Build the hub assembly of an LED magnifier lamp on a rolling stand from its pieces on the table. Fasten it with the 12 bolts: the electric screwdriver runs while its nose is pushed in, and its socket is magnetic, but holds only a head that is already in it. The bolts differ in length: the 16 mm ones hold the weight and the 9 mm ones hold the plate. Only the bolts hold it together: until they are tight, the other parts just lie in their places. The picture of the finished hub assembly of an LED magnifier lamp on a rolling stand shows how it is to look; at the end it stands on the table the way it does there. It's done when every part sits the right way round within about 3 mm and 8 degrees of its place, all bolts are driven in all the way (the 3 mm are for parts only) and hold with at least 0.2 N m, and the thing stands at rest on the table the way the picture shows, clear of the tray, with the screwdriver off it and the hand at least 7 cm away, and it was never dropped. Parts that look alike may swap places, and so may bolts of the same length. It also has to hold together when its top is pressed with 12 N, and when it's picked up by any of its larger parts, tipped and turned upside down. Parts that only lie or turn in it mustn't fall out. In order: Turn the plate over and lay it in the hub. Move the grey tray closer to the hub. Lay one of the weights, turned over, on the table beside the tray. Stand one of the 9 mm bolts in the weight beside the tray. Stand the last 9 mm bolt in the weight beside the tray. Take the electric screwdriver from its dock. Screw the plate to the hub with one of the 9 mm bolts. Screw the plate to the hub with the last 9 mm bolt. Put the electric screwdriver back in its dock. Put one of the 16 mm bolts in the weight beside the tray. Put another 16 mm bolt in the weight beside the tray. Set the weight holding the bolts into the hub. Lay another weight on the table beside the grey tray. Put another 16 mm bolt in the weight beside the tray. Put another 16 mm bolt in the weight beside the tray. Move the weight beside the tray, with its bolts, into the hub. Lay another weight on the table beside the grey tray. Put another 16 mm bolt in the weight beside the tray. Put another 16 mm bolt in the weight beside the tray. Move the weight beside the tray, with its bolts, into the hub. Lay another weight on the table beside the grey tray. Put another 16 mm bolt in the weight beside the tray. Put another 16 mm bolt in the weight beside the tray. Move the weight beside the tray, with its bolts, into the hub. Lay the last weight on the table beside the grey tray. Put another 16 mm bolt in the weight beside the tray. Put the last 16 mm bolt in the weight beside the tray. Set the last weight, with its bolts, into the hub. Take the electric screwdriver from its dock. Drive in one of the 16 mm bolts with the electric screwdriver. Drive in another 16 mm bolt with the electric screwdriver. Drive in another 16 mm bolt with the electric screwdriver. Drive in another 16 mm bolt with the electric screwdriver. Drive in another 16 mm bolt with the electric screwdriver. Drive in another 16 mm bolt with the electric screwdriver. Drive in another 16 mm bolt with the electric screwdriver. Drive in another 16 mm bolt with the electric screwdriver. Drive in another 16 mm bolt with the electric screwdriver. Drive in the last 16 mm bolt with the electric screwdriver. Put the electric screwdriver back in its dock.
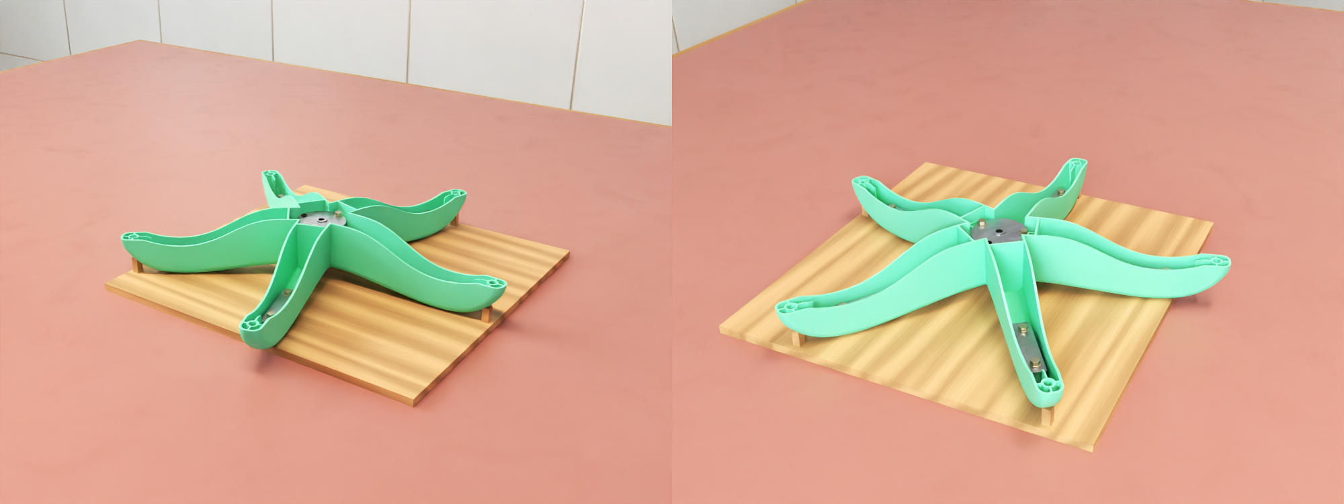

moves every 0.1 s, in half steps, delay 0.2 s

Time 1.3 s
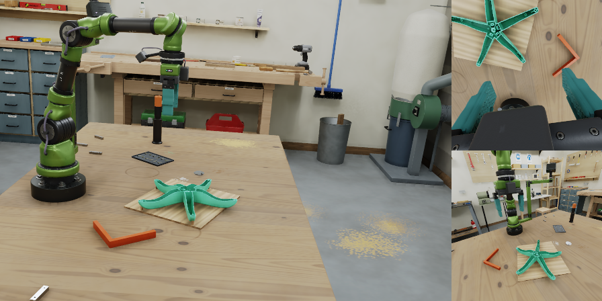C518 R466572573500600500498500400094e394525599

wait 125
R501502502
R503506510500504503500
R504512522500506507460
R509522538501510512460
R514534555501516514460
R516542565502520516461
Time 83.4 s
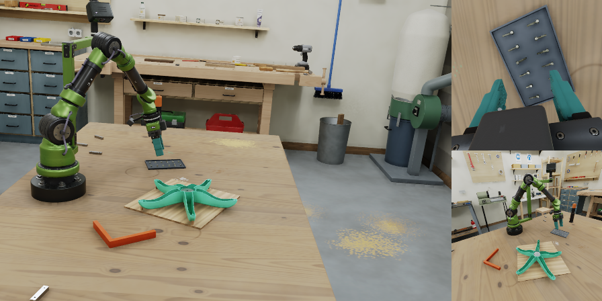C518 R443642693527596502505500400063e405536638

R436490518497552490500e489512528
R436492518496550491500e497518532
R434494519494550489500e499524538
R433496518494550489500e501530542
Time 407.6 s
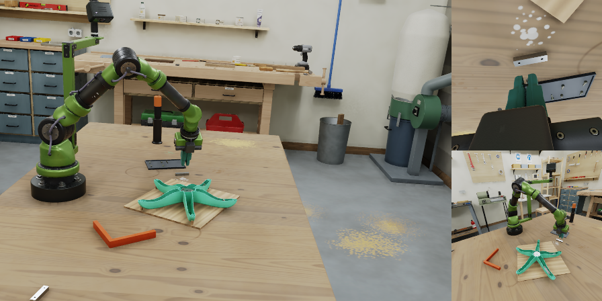C518 R472643666488591541404500472006e429546602

R510514480529500508500
R506518488519500506500
R505518494
R502516499
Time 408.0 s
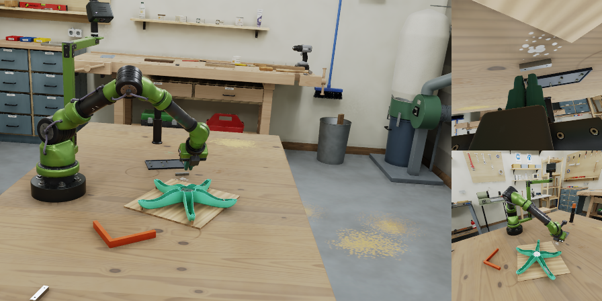C518 R475645660481574564404500471006e435557585

R500510500
R500504500500500500500
hold
hold
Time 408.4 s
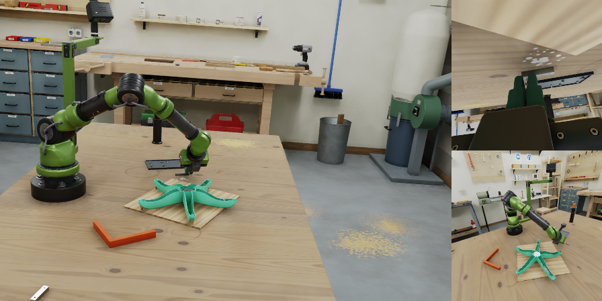C518 R476648659480572567404500471006e437561583

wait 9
R498500504
R496500508
R496502515
R493502520
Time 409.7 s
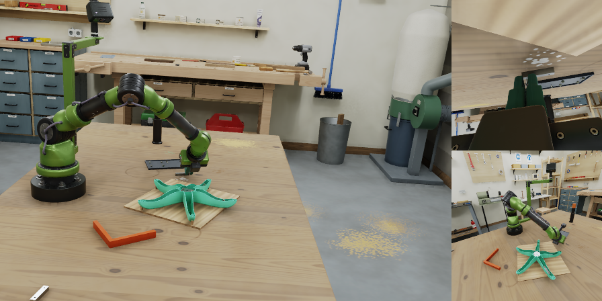C518 R475648660480572567404500471006e437561583

R493504518
R497508512
R499510506
R501508502
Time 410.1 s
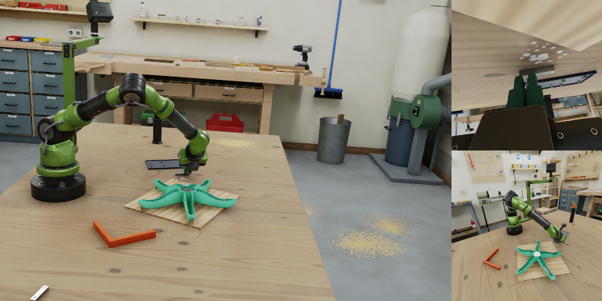C518 R474649663480572567404500471006e437561585

R502506499
R502506499
hold
R500502500
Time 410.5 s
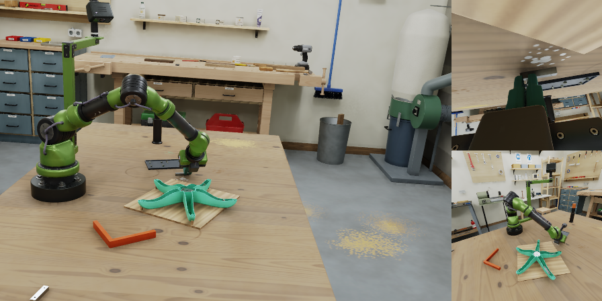C518 R474650664480571567404500471006e438562585

hold
R500500500
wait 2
R500500500
R500502500
R500504500500500500514
R500502500500500500506
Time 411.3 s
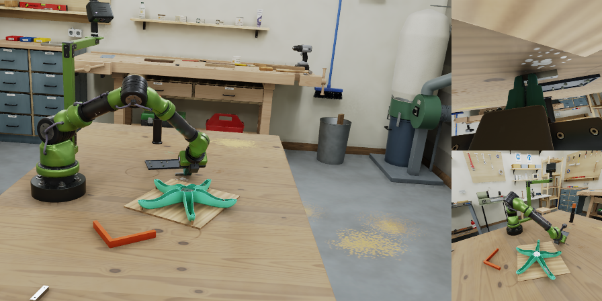C518 R474651664480572567404500471006e438562586

hold
hold
hold
hold
